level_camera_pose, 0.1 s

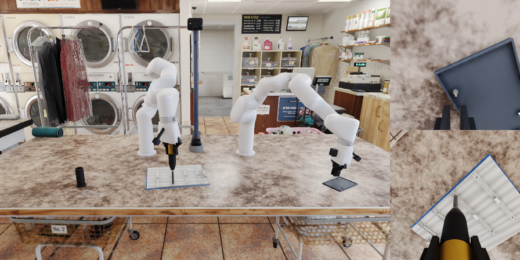R -113 435 1195, 8 99 9, -82 1 58, 36. L 731 576 1258, -14 99 -1, 8 0 -100, 11. Camera 627, 0 27 96, 100 0 0
R472609549508599509418501558036 L683644564486599499508500400011

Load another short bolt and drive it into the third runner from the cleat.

R472610549508599509418502558001
